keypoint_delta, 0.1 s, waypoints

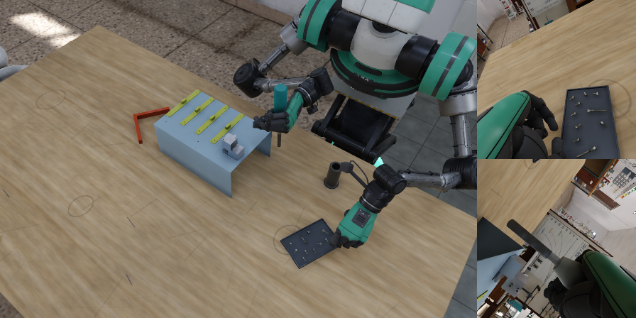R 46 778 743, -99 13 -4, 6 14 -99, 0, tips 16 48 121, 24 48 125, 5 38 119, -9 39 74, -21 37 72. L 259 960 493, -19 97 12, 54 -1 84, 2, tips 17 -34 106, 18 -60 108, 6 -43 75, -10 -40 66, -22 -39 59. Base. Camera 1013, -1 78 62, 100 1 0

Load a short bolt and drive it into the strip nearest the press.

R500498500500504500500504500t513531480i491475485m499494495r500501492l500502488 L497509503504500504498501497t500500500i500500500m500500500r500500500l500500500 B500500500
